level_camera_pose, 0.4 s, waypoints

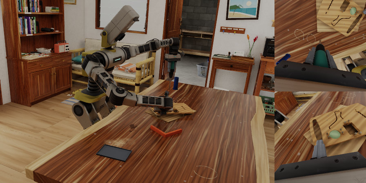R 186 624 1509, -9 58 81, 99 0 12, 0. L 280 416 1809, 0 100 0, -87 0 -48, 32. Base. Camera 669, 2 31 95, 100 -6 0
R547656627491558581599500512000 L570604702500600500413500452032 B500500500

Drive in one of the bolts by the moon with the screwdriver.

R547656627491558581599500511000 L558608663500600500420500439000
